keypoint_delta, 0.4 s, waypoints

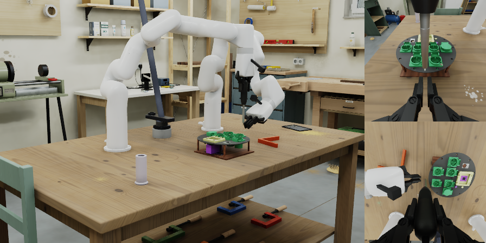R 288 207 2020, 0 100 -2, -68 -1 -74, 31. L 320 388 2051, -64 44 -63, -70 0 71, 8. Camera 498, 0 18 98, 100 0 0

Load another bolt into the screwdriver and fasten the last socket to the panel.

R488503486478500477521501523 L527489538504521514510520507
